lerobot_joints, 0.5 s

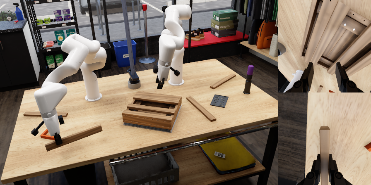R joints 12 40 -46 94 41 59 31, 625 -562 110, 12 7 -99, -98 -17 -13, 15. L joints 47 3 -19 114 16 72 104, 428 66 225, -24 -15 -96, 96 -16 -21, 48. Camera 1753 -376 946, -85 20 -49, 26 96 -6
{"right_j1.pos": 11.8, "right_j2.pos": 40.2, "right_j3.pos": -46.1, "right_j4.pos": 94.0, "right_j5.pos": 41.4, "right_j6.pos": 58.8, "right_j7.pos": 31.1, "right_grip.pos": 17, "left_j1.pos": 47.5, "left_j2.pos": 2.9, "left_j3.pos": -19.2, "left_j4.pos": 113.9, "left_j5.pos": 16.3, "left_j6.pos": 72.1, "left_j7.pos": 103.8, "left_grip.pos": 54}

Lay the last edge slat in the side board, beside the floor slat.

{"right_j1.pos": 29.2, "right_j2.pos": 17.3, "right_j3.pos": -48.4, "right_j4.pos": 120.7, "right_j5.pos": 43.2, "right_j6.pos": 43.1, "right_j7.pos": 24.5, "right_grip.pos": 0, "left_j1.pos": 40.8, "left_j2.pos": 22.5, "left_j3.pos": -20.7, "left_j4.pos": 85.9, "left_j5.pos": 34.6, "left_j6.pos": 94.3, "left_j7.pos": 123.6, "left_grip.pos": 59}
